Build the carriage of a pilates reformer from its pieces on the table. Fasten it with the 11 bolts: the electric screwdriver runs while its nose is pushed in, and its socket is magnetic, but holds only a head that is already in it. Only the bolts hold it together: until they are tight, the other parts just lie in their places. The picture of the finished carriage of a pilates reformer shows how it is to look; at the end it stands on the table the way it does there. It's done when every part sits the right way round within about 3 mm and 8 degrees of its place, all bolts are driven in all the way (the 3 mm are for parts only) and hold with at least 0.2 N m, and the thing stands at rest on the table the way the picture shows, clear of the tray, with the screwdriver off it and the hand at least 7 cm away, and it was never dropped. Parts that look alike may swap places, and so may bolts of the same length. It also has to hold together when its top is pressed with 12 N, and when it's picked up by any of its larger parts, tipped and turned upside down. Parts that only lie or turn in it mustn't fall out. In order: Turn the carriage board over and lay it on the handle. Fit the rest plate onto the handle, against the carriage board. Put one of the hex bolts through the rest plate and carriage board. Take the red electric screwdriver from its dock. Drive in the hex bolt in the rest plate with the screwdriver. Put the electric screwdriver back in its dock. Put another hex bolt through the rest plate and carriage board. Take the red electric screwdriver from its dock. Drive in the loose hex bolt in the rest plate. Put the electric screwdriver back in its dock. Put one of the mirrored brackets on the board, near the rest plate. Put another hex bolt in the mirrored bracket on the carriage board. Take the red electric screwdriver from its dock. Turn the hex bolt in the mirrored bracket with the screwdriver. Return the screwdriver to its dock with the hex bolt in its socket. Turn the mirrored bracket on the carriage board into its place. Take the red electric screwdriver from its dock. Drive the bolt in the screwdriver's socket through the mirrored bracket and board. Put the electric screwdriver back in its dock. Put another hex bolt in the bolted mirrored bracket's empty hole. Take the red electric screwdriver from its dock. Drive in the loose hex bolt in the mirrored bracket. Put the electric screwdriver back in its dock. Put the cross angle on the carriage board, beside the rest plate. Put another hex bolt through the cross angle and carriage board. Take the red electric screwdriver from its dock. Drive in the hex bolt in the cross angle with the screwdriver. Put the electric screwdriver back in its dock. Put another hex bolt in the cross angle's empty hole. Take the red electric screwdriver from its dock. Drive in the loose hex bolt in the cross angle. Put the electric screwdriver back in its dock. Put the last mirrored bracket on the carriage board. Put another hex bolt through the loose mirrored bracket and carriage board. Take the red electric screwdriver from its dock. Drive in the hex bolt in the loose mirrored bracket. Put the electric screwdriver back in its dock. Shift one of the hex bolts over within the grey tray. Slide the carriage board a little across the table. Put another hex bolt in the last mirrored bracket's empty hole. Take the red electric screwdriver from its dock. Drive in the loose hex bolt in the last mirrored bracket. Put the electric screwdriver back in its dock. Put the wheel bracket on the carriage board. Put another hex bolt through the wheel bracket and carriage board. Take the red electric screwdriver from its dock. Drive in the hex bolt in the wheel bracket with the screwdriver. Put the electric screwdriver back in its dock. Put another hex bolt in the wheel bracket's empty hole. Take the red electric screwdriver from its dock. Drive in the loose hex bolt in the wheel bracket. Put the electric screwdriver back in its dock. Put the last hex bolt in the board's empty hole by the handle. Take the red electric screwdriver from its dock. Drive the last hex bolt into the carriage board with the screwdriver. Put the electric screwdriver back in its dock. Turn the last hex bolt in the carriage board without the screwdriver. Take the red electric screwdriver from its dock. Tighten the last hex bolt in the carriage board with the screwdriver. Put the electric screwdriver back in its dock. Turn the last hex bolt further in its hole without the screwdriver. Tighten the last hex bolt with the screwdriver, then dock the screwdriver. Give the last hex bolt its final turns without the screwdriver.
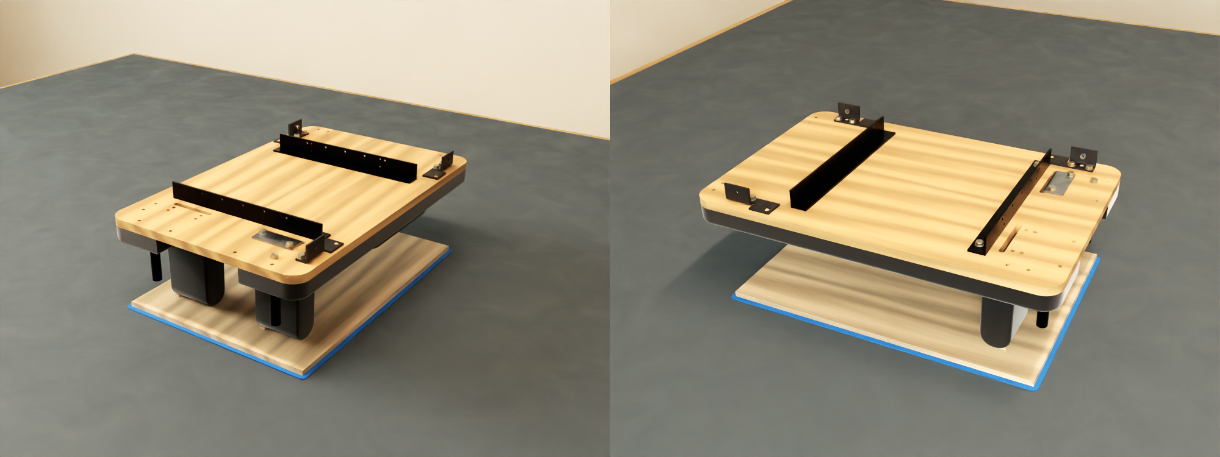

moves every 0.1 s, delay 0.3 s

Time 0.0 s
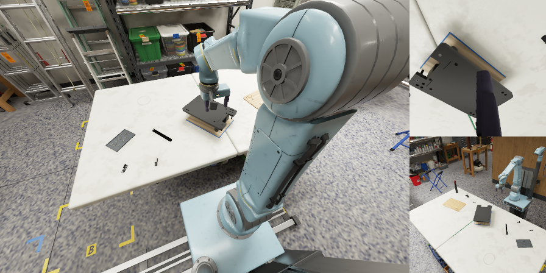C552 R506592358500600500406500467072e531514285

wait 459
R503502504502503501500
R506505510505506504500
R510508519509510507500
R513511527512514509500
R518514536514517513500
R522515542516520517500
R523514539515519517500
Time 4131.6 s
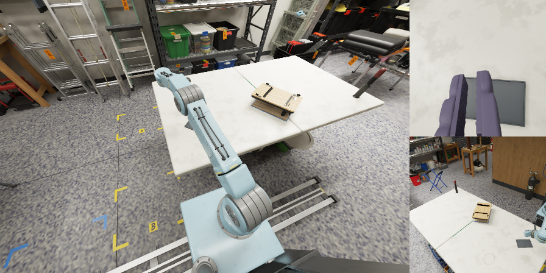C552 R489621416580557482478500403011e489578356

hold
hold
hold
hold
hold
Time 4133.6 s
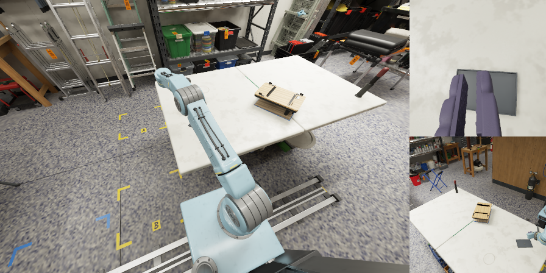C552 R489622416580557482478500403011e488578356

R502539500
R503545500
R503547501500499500500
R503544501e505525510
R502536501
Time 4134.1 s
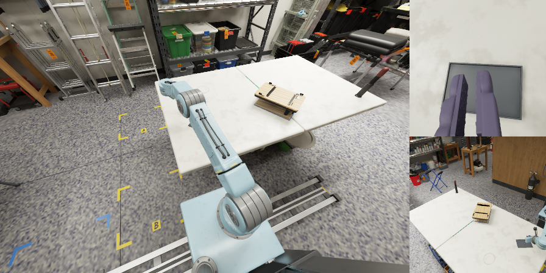C552 R490639416580557482477500403011e489584359

R501528501
R500521500
R501515500
R501510500
R500508500
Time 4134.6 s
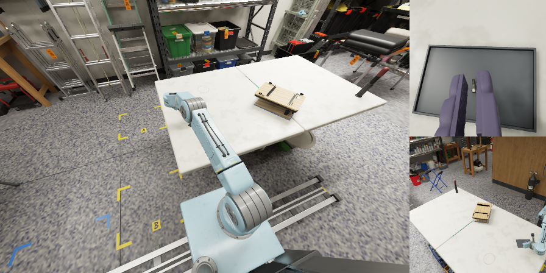C552 R491659417580557482478500402011e490596363

R499505500
R500502500
R500501500
hold
hold
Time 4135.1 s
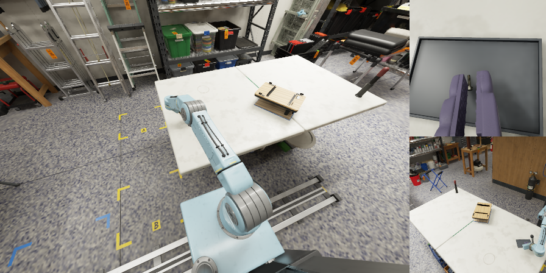C552 R491664417580557482478500402011e490600364

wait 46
R500500501
R501501503
R501503505500501500500
R501503506
R500503504
R499503502
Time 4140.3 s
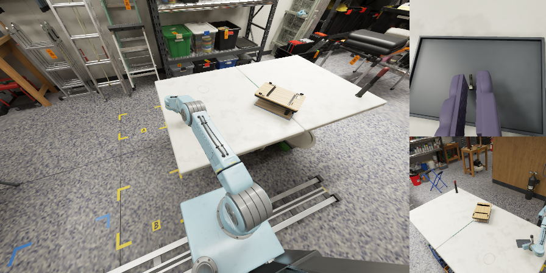C552 R491664418580557482478500402011e490601364

R499504501
R500503500
R500501500
R499501500
hold
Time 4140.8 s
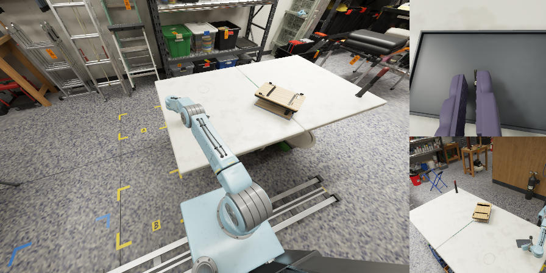C552 R491666419580557481477500403011e489606364

R500501500
hold
R500502500
R500502500
R500502501
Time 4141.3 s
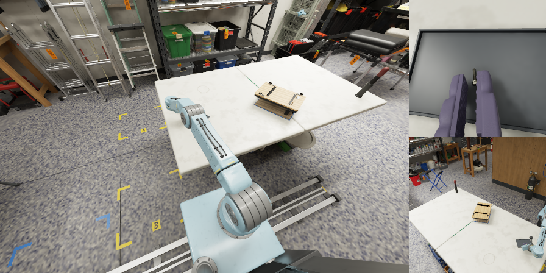C552 R491666419580557481477500403011e489606364

R500500500
hold
hold
hold
hold
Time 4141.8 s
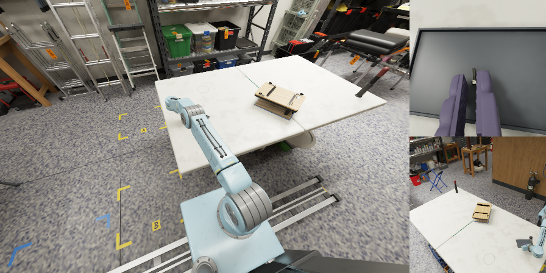C552 R491667419580557481477500403011e489607364

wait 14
R501500501
hold
R500501501
R500501500500500500503
hold
R500501500500500500497
hold
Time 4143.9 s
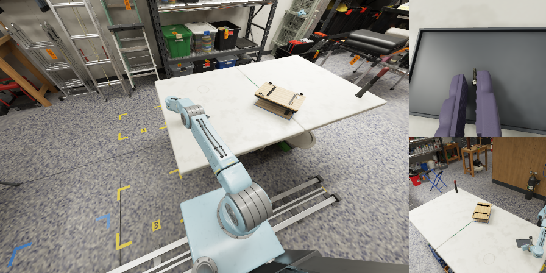C552 R491667419580557481477500403011e489607364

hold
R500500500
hold
R500499500
R499498500
R499497500
R500496500
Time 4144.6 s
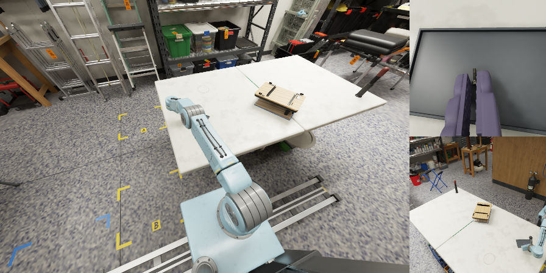C552 R491667419580557481477500403007e489607364

R501496500
hold
hold
hold
hold
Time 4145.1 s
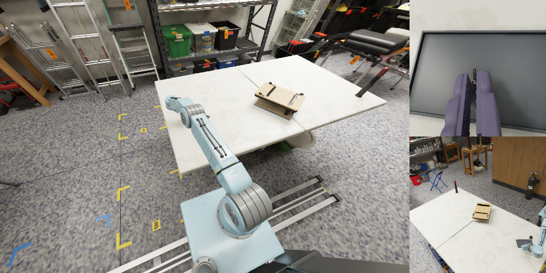C552 R491665419580557482477500403007e489605364

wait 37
R500497500
R500490500
R506485502503502500500
R518485504508505501500
R531487505513507502500
R542489504518510502500
R548491505520512503500e547462506
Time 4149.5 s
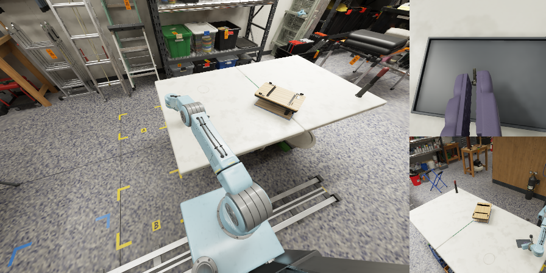C552 R492661420580558482476502403007e490602364

R551491507521513503500
R552490508521514503500
R552490508521515504500e548474500
R553490507521515505500
R552488505520515505500
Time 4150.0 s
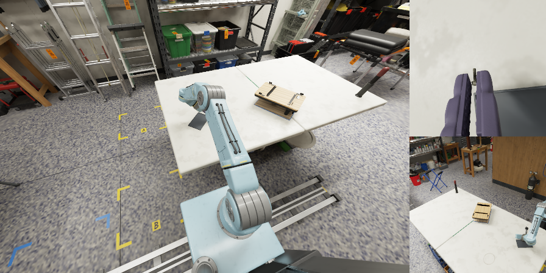C552 R515655422574566487458531415007e511582367

R551488504520515504500
R552489507520516505500e543484491
R551490508518516506500
R551489507518516506500
R550489507518517506500
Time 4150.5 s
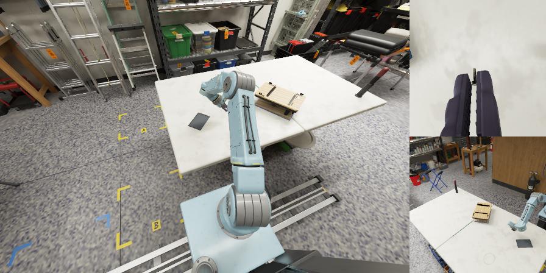C552 R544650425566575495434555448007e536569364

R551490507518517506500e538494489
R552492508517517507500
R551491507517518507500
R550490508517518508500
R552489509516518508500
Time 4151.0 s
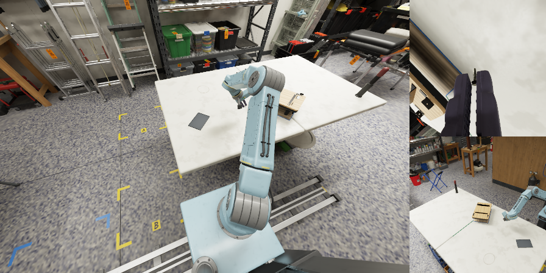C552 R572644429557582503418557492007e557563358

R554489508515518508500e534508489
R553489508515518509500
R554488506515519509500
R552489506514518509500
R550491505513518510500
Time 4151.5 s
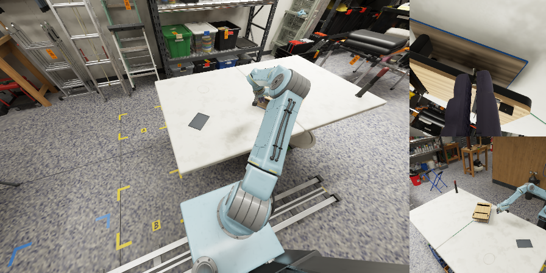C552 R600639433547588511416540537007e575564352

R546493505511516509500
R538495504509514507500
R528497504507511506500
R518498502505507504500
R508499501
